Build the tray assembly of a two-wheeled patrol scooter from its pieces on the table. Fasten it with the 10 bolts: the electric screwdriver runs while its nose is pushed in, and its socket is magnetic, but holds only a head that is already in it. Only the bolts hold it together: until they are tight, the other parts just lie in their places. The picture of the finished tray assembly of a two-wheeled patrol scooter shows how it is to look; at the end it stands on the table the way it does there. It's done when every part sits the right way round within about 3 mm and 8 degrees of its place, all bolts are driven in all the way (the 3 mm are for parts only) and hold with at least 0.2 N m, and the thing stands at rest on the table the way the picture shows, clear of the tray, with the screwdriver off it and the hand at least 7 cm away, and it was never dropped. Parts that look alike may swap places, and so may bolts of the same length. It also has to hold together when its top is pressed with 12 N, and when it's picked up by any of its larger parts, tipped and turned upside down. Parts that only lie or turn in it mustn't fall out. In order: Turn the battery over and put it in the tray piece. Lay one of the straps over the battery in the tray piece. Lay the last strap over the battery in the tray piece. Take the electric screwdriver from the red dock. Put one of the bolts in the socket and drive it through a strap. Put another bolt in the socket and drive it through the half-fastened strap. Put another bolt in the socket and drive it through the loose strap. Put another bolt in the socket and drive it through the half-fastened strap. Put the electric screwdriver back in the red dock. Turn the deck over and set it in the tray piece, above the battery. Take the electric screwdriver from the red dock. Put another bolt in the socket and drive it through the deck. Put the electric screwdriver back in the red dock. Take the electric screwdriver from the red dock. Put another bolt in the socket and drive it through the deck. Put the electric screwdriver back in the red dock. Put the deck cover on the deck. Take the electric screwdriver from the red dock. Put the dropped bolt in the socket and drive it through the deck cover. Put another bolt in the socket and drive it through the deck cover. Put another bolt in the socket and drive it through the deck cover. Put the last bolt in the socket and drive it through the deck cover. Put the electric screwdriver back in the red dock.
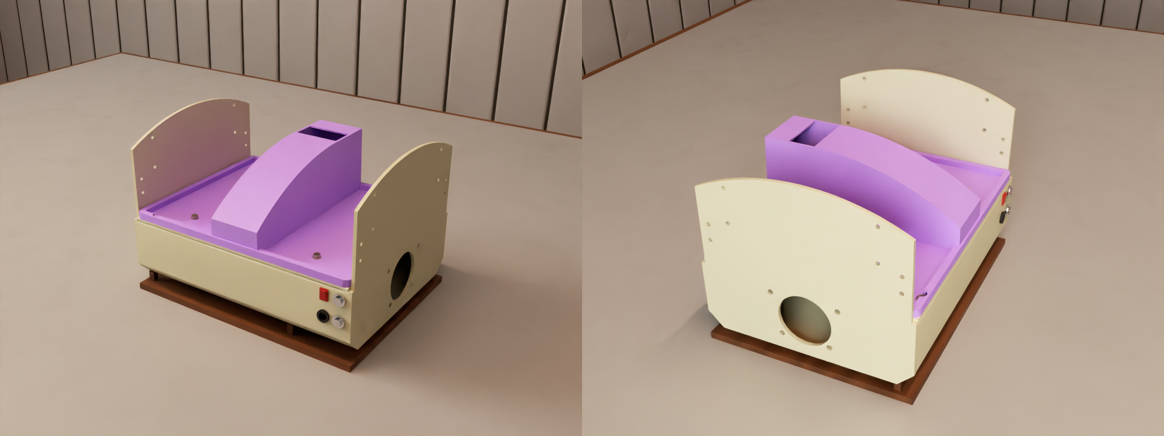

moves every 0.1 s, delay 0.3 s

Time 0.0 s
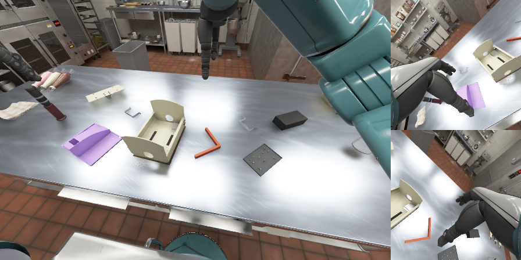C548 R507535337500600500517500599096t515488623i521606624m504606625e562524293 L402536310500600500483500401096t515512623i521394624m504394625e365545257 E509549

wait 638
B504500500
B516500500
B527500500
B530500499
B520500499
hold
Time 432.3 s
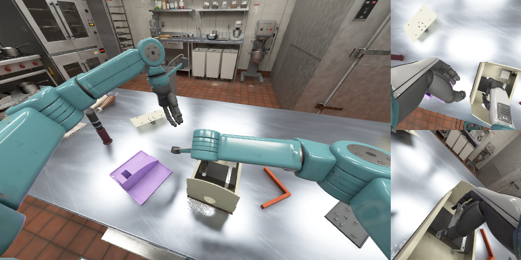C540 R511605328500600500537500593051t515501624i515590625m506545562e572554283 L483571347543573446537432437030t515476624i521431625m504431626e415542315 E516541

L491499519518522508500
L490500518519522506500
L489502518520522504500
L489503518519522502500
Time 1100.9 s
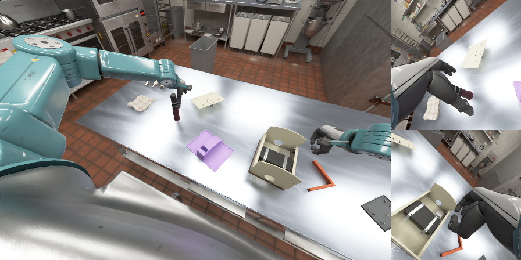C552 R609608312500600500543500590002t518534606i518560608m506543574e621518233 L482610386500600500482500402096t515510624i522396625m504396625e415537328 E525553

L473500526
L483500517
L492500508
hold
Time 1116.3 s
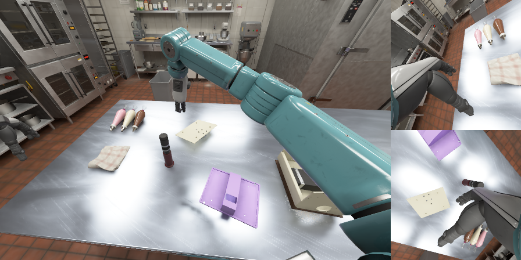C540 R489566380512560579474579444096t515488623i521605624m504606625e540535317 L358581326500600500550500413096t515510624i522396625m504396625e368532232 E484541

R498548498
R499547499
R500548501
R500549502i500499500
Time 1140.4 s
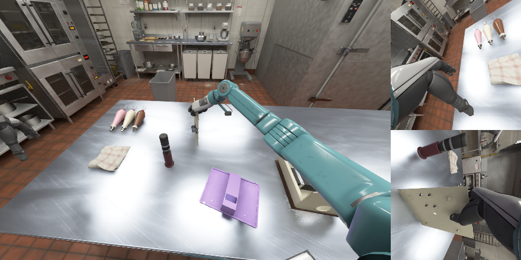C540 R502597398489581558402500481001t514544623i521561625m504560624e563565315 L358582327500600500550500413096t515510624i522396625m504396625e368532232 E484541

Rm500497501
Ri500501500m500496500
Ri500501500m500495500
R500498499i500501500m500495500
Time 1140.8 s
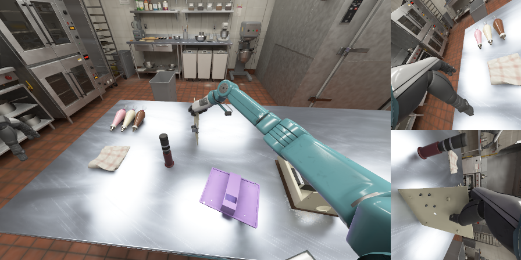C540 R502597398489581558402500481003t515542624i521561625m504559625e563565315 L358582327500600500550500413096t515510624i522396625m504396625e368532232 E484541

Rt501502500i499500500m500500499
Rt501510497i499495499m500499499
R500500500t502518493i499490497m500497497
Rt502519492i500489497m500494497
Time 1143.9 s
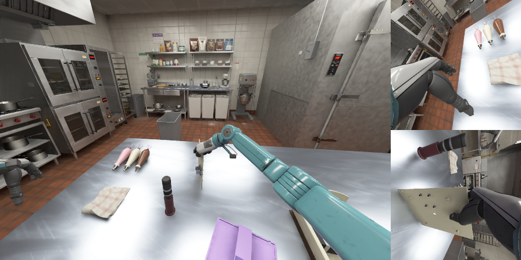C524 R508603395491581558401500484000t515545623i521557624m505556625e566571311 L362588329500600500547500412096t515510624i522396625m504396625e369538235 E486525

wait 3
R500498500 L501500500t500496501i499505501m500502500
R498492499500500499500 L510498500502500497500t500490501i499510501m500508500
R496483498500500498500i499493497 L521496499505500492500t500487501i500514501m500512500
R495470490501499498500 L532493499507499488500t500489500i500511500m500512500
R494461481501497499500 L542491499509499485500t500491500i500510500m500512500
R494458474500495500500i500491497 L549491500510499484500i500502500m500506500
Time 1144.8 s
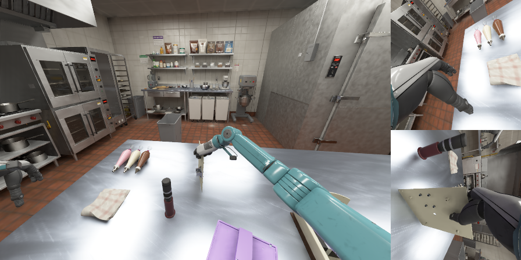C524 R508603395492581558401501484000t516545623i521557624m505556625e566571311 L364588330502600501547500412090t515506625i521402626m504399625e368538234 E487524

R494455470500494501500e517488500 L551492500510499483500t500491500i500504500
R495454469500494501500t499515494 L551491499510499483500t501476497i500515499m500507499
R497455470500494500500 L551490498510499483500t503462492i499526496m500513498
R496453472500494500500 L550490498510499483500t503461488i499527494m500518497
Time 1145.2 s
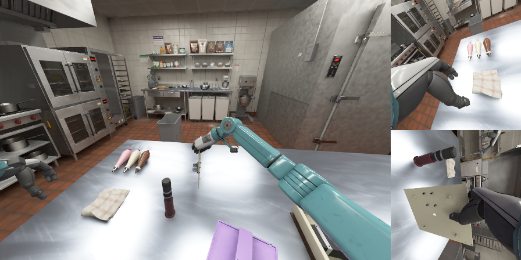C524 R506589388491581558402503480000t516545623i520558624m505555625e570567311 L381584330522597513548501413064t515493625i521414626m504413625e367540230 E487524

R495452472500494500500 L549490498511499482500t499518502i500489501m500498501
R495452471500494501500 L550491498511499482500i501479503e500503500
R496454469500494501500 L551492497510499483500
R496460466500494500500 L551494497510499483500
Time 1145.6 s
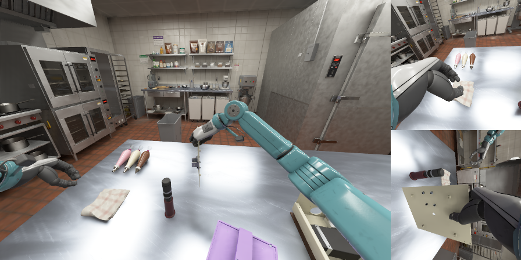C524 R504570376486581557404503472000t516545624i521558625m505555625e575561312 L404580330544585528550502414010t517457618i520439622m504426624e366542228 E487524

R495470465499494500500i499491496 L550495499510499483500
R495479470499495500500 L550493500510499483500m500499500
R496488476500497500500 L552491499510499483500e507518524
R498494486t498514493 L552491499511499483500
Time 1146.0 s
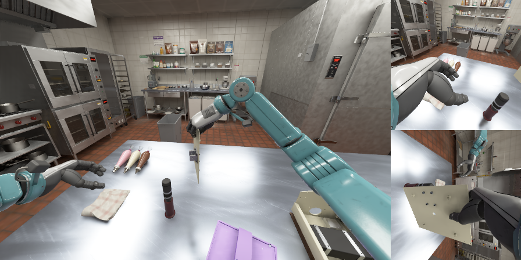C524 R501553363481580556407503464000t516545624i521558625m505555625e576554313 L426577330563567540552502415054t515487625i521418625m504418625e366546230 E487524

Rt498514494 L552491500511499483500
R500498499 L551491500510499482500
L551491500510499482500e529553532
L550491500511499483500e538566527
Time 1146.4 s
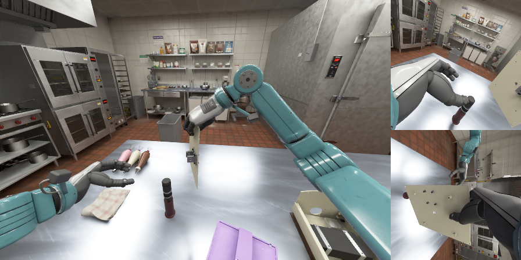C524 R499547352478581555409503459000t516545624i520558624m505555625e576552313 L449572330576543549554502416056t515489624i521418625m504418625e370553240 E487524

L547492500510499484500e547569520
L538493500508499487500e545556512
L526495500506498491500e537541505
Rt498514494 L514497500504499495500
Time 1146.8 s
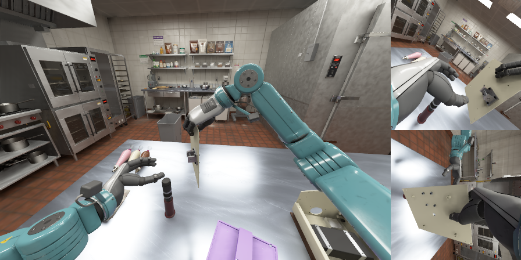C524 R499547352478581555409503459000t516545624i520558624m505555625e576552313 L471566330583515554555500417056t515489624i521418625m504418625e382574253 E487524

hold
L501500500500500500500
Rt497514494
hold
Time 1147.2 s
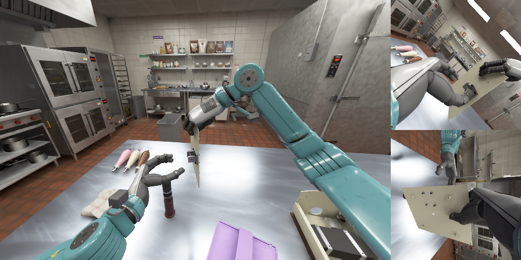C524 R499546352478581555409503459000t516545624i520558624m505555625e576552313 L483563330583498556556499417056t515489624i521418625m504418625e397592256 E487524

hold
hold
hold
hold
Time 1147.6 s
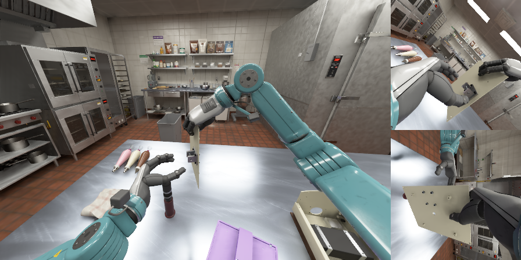C524 R499546352478581555409503459000t516545624i520558624m505555625e576552313 L484563330582498557557499417056t515489624i521418625m504418625e397592256 E487524

hold
hold
hold
hold
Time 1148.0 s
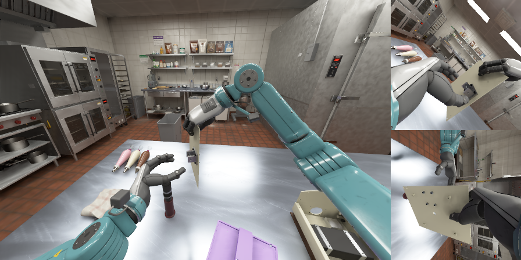C524 R499547352478581555409503459000t515545624i520558624m505555625e576552313 L484563330583498556556499417056t515489624i521418625m504418625e397592256 E487524

Rt497514494
hold
hold
hold
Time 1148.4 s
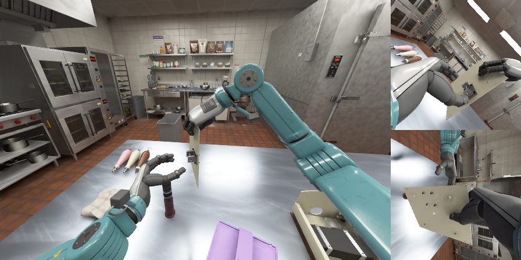C524 R499547352478581555409503459000t515545624i520558624m505555625e576552313 L484563330583498556556499417056t515489624i521418625m504418625e397592256 E487524

hold
hold
hold
hold
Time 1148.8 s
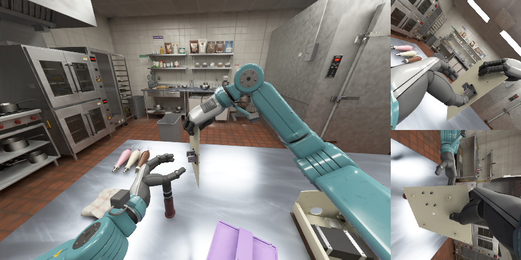C524 R499547352478581555409503459000t515545624i520558624m505555625e576552313 L484563330583498556556499417056t515489624i521418625m504418625e397592256 E487524

Rt496514494
hold
hold
hold
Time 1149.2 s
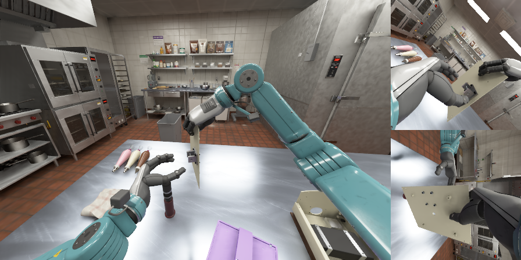C524 R499547352478581555409503459000t515545624i520558624m505555625e576552313 L484563330583498556556499417056t515489624i521418625m504418625e397592256 E487524

Ri501491497
hold
hold
hold
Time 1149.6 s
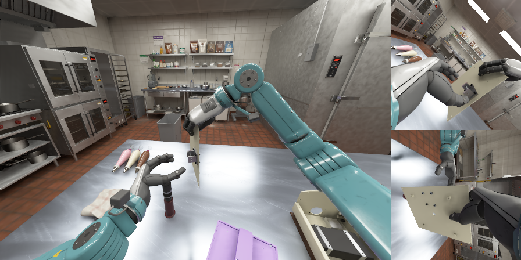C524 R499547352478581555409503459000t515545624i520558624m505555625e576552313 L484563330583498556556499417056t515489624i521418625m504418625e397592256 E487524

Ri499492497
hold
hold
hold
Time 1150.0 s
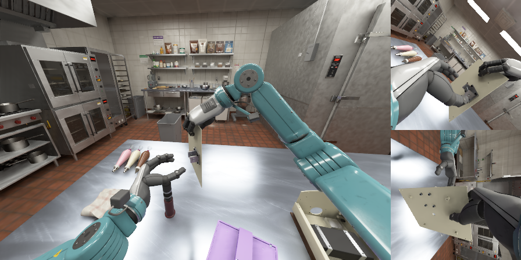C524 R499547352478581555409503459000t515544624i522557624m505555625e576552313 L484563330583498556556499417056t515489624i521418625m504418625e397592256 E487524

hold
hold
hold
hold
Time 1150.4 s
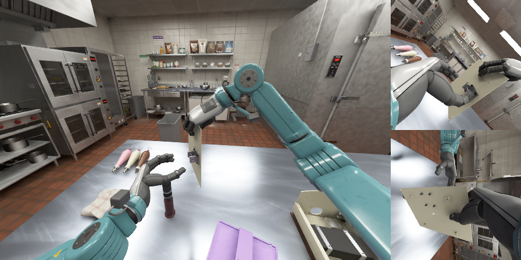C524 R499547352478581555409503459000t515545624i521557624m505555625e576552313 L484563330583498556556499417056t515489624i521418625m504418625e397592256 E487524

hold
hold
hold
hold
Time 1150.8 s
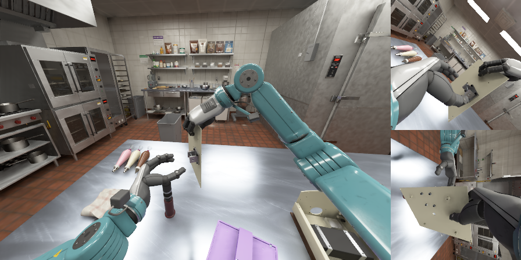C524 R499547352478581555409503459000t515545624i521557624m505555625e576552313 L484563330583498556556499417056t515489624i521418625m504418625e397592256 E487524

hold
hold
hold
hold
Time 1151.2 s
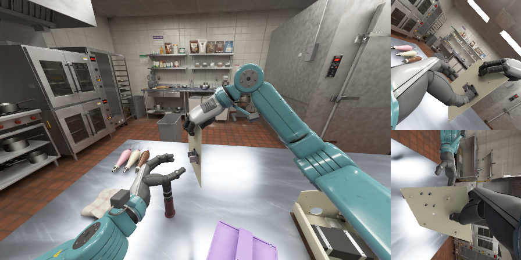C524 R499547352478581555409503459000t515545624i521557624m505555625e576552313 L484563330583498556556499417056t515489624i521418625m504418625e397592256 E487524

Rt497514494
hold
hold
hold
